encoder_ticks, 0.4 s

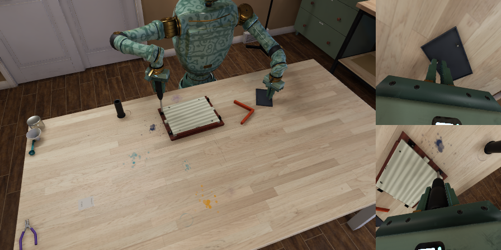R joints 121 75 -97 109 -124 120 24, 467 -399 191, 0 0 -100, -51 -86 0, 33. L joints 63 31 -41 92 111 -144 -154, 560 232 42, 0 0 -100, -94 -34 0, 11. Torso joints 212. Base. Camera 1466 -570 1030, -64 20 -74, 32 95 -1
3425,2897,946,3286,636,3418,2319,33,2763,2401,1578,3093,3310,407,291,11,212,0,0,2048

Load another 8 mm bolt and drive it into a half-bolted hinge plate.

3402,2904,946,3295,639,3388,2336,0,2724,2384,1601,3079,3243,436,249,11,212,0,0,2048
